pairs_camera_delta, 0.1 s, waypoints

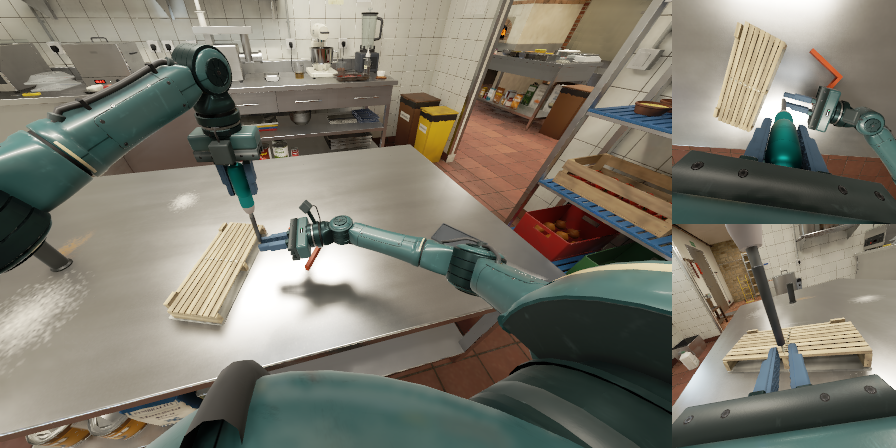R -188 53 592, -98 18 4, -9 -67 74, 14. L -197 -76 474, 0 73 68, 100 -6 6, 35. Base. Head -21 42. Camera 534, 0 -74 -67

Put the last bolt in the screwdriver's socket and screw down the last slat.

R: position x=+2 y=+0 z=+0 | L: position x=-20 y=+0 z=+0 grip=-35 | base forward=+0 left=+0 turn_left=+0.0 | head pan=+0.5 tilt=+0.0
